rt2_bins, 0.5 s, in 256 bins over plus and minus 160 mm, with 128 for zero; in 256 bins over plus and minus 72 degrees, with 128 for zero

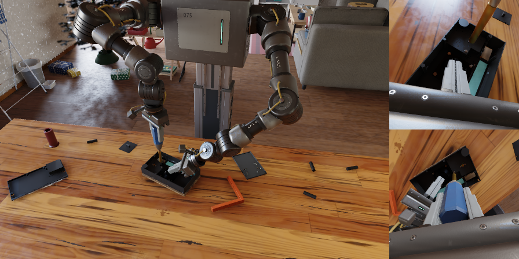R 475 -90 211, 0 0 -100, -53 -85 0, 34. L 492 -36 54, 7 -79 -61, -100 -9 0, 1. Base. Camera 1221 291 892, -75 -23 -62, -28 96 -2

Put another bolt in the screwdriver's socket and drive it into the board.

0 122 133 150 128 128 125 255 126 140 151 128 128 128 243 128 128 128
